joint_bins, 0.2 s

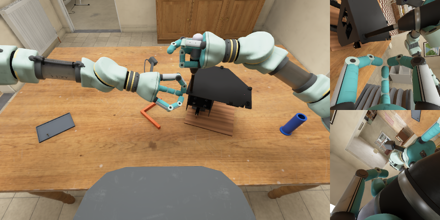R joints 68 44 -60 105 -53 41 14, 506 -16 367, 9 100 -4, -98 8 -17, 2, tips 0 0 136, -4 -3 82, 14 -16 80. L joints 98 35 -113 112 -9 15 -87, 451 -64 248, 0 -94 -34, 15 -33 93, 12, tips 0 14 133, 12 -7 133, -13 -7 133. Torso joints 329. Base. Camera 101 -1 598, 64 -1 -77, -1 -100 0

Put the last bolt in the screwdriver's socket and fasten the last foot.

128 128 128 128 128 128 128 7 128 128 128 128 128 128 128 128 128 128 129 128 128 128 129 128 22 128 128 128 128 128 128 128 128 128 128 128 128 128
